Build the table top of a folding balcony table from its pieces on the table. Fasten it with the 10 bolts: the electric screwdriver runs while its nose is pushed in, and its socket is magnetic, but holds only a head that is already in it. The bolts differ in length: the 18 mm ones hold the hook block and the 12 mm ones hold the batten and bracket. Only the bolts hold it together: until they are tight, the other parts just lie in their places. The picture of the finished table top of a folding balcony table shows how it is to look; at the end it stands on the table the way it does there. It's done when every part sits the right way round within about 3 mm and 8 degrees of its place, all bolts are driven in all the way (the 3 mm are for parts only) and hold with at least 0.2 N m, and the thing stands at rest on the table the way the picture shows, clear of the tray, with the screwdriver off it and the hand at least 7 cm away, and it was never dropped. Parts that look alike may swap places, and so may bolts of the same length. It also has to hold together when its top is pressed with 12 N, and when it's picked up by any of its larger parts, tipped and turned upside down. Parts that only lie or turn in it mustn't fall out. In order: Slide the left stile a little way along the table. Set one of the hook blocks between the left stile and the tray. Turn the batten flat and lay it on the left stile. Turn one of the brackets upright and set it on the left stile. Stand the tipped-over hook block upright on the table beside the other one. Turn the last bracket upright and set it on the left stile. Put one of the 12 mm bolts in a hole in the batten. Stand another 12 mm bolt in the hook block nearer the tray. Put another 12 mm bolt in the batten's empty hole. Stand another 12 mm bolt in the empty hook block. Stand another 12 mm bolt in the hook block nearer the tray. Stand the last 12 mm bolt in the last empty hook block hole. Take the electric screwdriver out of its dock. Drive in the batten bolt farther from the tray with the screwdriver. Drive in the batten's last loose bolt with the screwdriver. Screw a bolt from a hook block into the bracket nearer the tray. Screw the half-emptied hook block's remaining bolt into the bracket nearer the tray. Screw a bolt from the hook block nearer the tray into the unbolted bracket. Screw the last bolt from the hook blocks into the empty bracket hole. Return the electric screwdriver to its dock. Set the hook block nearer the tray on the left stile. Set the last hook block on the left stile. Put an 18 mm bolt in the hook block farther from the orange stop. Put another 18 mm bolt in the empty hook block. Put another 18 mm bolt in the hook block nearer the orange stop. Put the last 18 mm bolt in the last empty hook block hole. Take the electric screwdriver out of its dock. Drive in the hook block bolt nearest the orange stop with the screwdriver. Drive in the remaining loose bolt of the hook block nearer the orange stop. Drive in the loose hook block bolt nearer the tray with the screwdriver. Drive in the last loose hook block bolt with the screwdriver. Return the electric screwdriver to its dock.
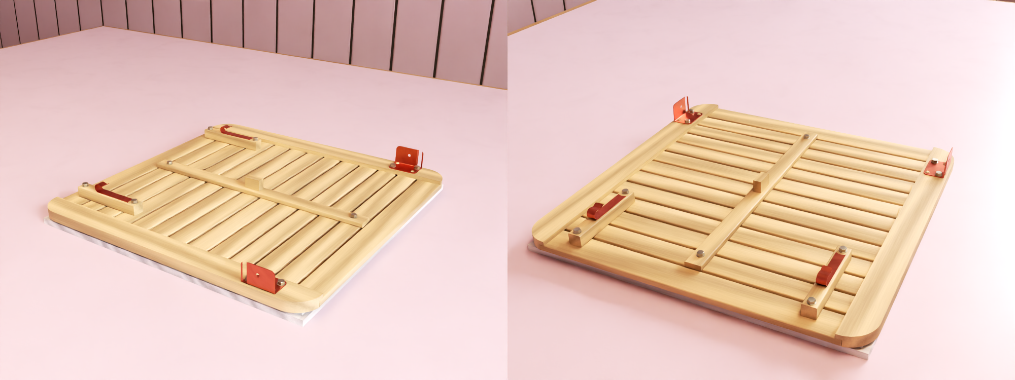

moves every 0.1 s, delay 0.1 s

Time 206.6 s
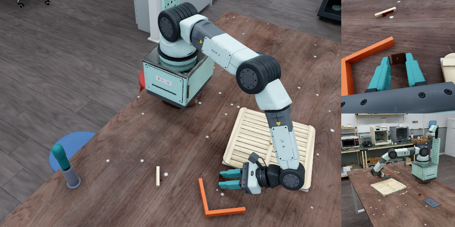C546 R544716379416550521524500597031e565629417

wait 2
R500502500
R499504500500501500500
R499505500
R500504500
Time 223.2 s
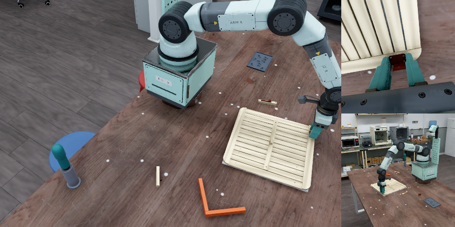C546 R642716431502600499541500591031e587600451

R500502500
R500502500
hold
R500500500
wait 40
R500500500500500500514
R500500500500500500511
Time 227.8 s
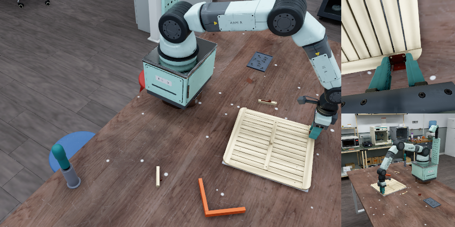C546 R642717431503600499541500591031e587600451

hold
hold
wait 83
R499497500
R497488499500501500500
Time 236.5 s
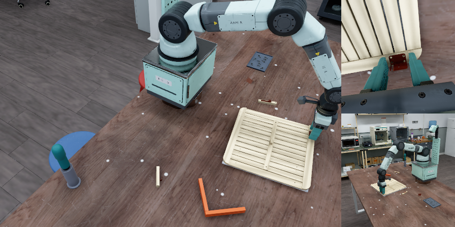C546 R642717431503600499541500591042e587600451

R492479496500505500500
R478477491500512501500
R465480487501518501503
R457483484501522501500
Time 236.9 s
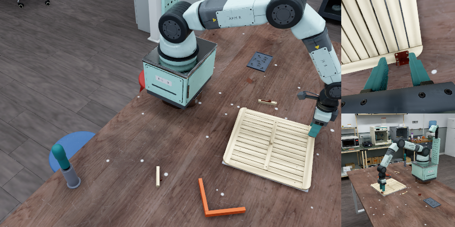C546 R638710429502600499549500587042e584592451

R455487483500524502509
R454491483500524502500
R453492483500524502505
R453493483500524502500
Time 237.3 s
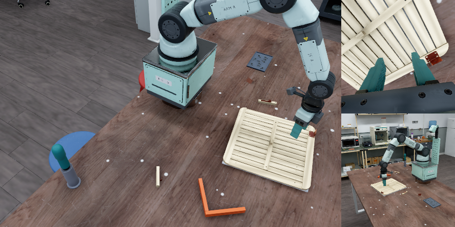C546 R618704422500600499576501565051e576580449

R453494483500524502505
R453496483500524502500
R452497484499524502505
R453497485499524502500
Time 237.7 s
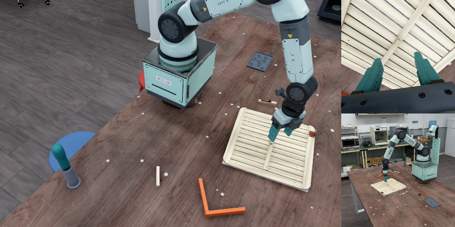C546 R598701415497600499594503534061e569573446

R454498485499524502505
R452499484499525502500
R451500485499524502505
R452499486498524502500
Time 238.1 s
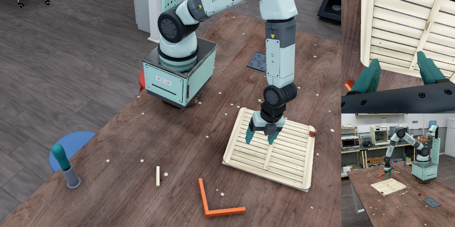C546 R577700409494600499600506497071e562569442

R452499486498524502505
R454500486498523502500
R451500486498524502505
R451501487498525502500
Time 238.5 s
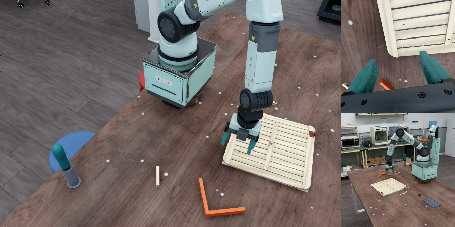C546 R556700403491600499592508462081e555567437

R452502487497524502505
R452503487497524502500
R453503487497524502503
R453504486497524502500
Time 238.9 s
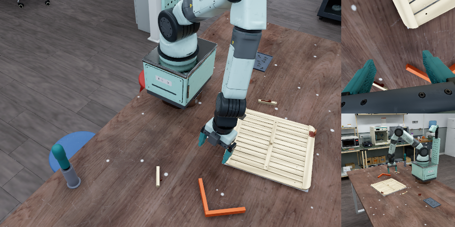C546 R535701397488599499571508430091e547568430

R453505486497524502500
R452507487497524502500
R451508488496524502500
R454510489496523502500
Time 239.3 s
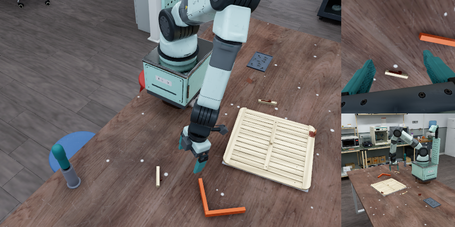C546 R514703391485599500541506409094e538571423

R458512490497521501500
R464515491497518501500
R472517493497514501500
R485518497498508501500
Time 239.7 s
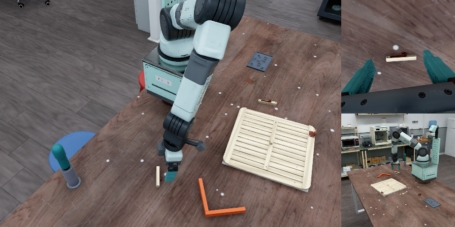C546 R496708387483599500510501401094e528577415

R493515499499503501500
R499509500500501500500
hold
hold
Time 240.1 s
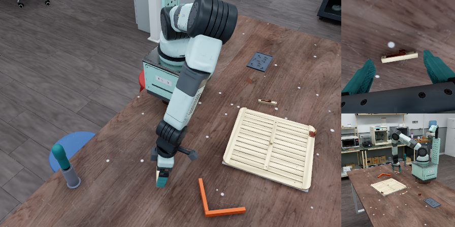C546 R491715386482598500502500400094e525582411

R500499500
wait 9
R500501500500500500495
R500504499
R500507498
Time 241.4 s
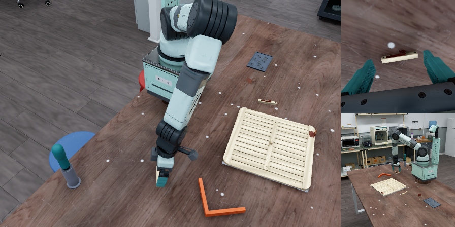C546 R491715386483598500502500400094e525582411

R500509498
R500510500
R500509500
R501507500
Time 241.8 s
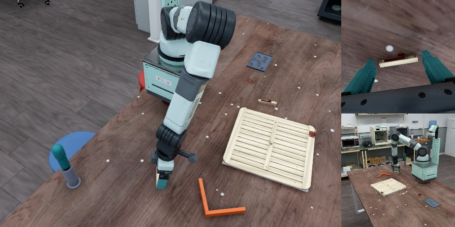C546 R491718386482598500502500400089e524585409

R500506500
R500504500500500500460
R500502500500500500460
R500501500500500500460
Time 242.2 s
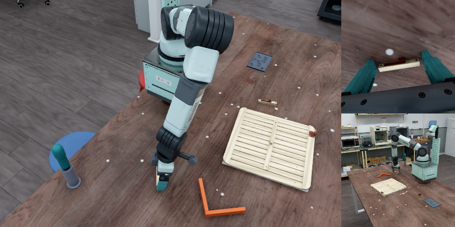C546 R491721386483598500502500400089e524587408

hold
R500500500500500500460
R500500500500500500490
R500500500500500500490
R500500500500500500490
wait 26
R501495500
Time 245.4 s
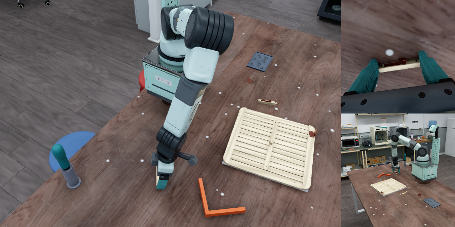C546 R491721386482598500502500400078e524588407

R503485500
R512478501502498500500
R527477504507494498500
R540479507510491497500
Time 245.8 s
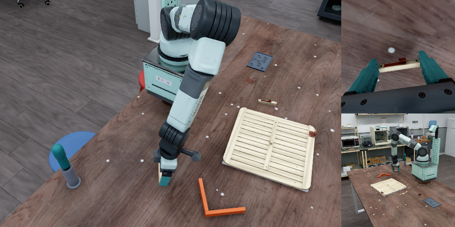C546 R495714386483599502505503400078e527584410

R548484509510490497500
R552489512510489497500
R553492515511488496500
R551494517511489495500
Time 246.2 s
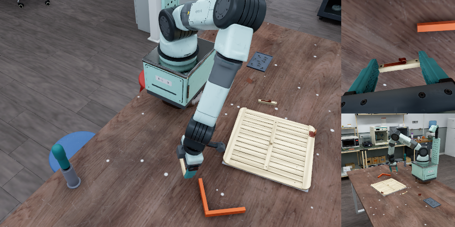C546 R516708391486598514521517404078e542580418

R550495518511489494500
R550495521510489494500
R548495523510490494500
R549495525510490493500
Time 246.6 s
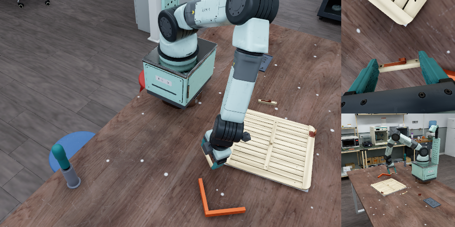C546 R538705399491596528538529412078e551579423

R547496526510490493500
R545497528509490493500
R546498531510490492500
R544498532509490492500
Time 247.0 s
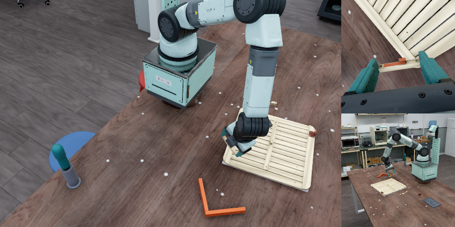C546 R559704411495591540555536424078e557579427

R543499534509491492500
R541499536509491491500
R539499536509491491500
R538499537509491491500
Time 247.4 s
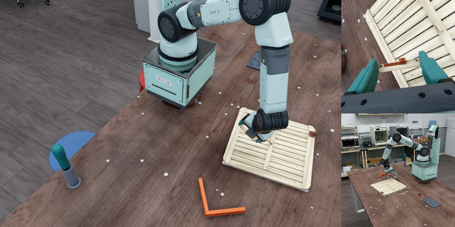C546 R577703426500586552569537439078e561581430

R538500540509491490500
R535501541508492490500
R534502542508492490500
R533502545509492490500
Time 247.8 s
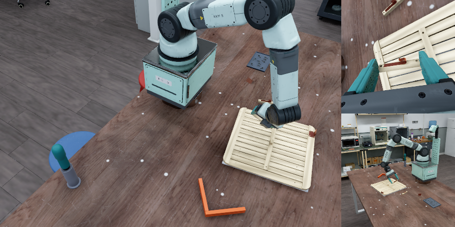C546 R594703443504578562582534453078e565584431

R530502545508493489500
R528502547508493489500
R525504548508493489500
R523505547508493489500
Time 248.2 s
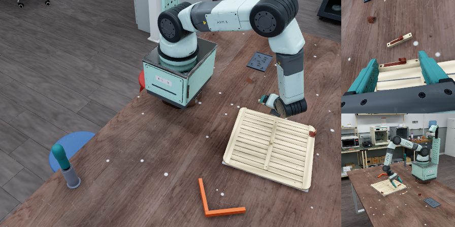C546 R607704463507569572591525467078e570589432

R522506549508493488500
R520507548508494488500
R517509548508495488500
R513511542506495489500
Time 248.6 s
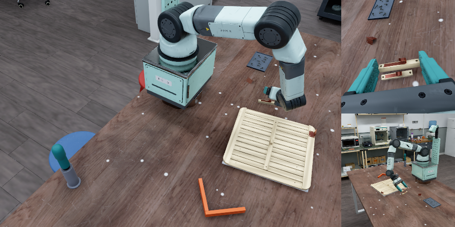C546 R616707484511558581597511479078e575598433

R510514536505496491500
R507516526504497493500
R504516513
R502513505
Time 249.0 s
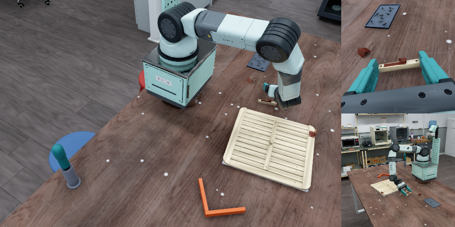C546 R620713498513550585599500485078e578610432

R500507501
hold
hold
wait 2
R500501500500500499500
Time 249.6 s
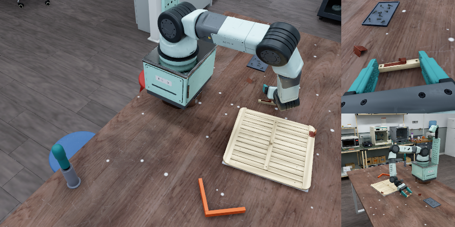C546 R620716499513551585599500485078e579614432

R500503500501500499500
R500505500
R500505500
R500504500
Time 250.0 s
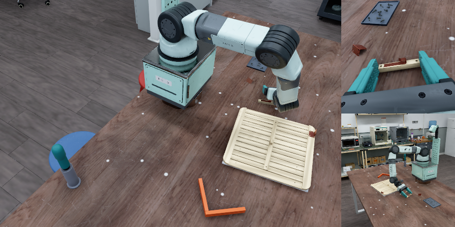C546 R620717499513550586599499485078e579615432

R500503500
R500503500
R500503500
R500500500
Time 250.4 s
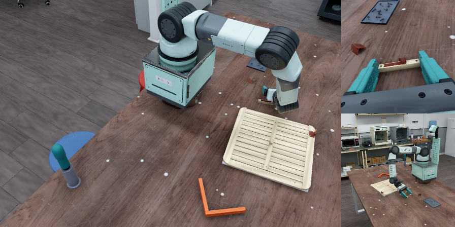C546 R621718499513549586599500485078e580617432

hold
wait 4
R500500500500500500514
R500500500500500500511
hold
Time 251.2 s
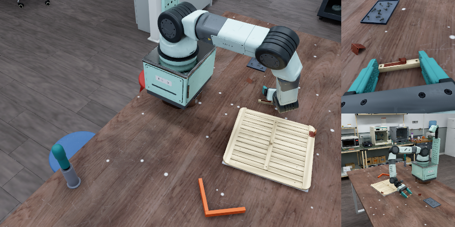C546 R621718499513550586599499485078e579616432

hold
hold
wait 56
R500499500
R500490500
